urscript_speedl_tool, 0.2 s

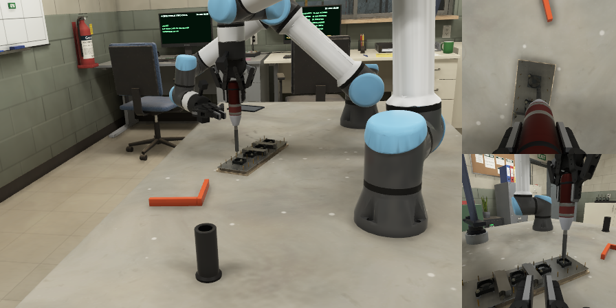R -59 348 1510, 56 11 -82, -83 0 -56, 12. L -3 243 1307, 1 100 1, -94 0 35, 36. Camera 463, -2 31 95, 100 5 0

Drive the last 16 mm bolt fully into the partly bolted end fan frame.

speedl(in_tool([0.000, 0.000, 0.000, 0.00, 0.00, 0.00]), a=5) # right
rq_move(219) # right
speedl(in_tool([-0.001, -0.002, 0.003, 0.00, 0.00, 0.00]), a=5) # left
rq_move(175) # left
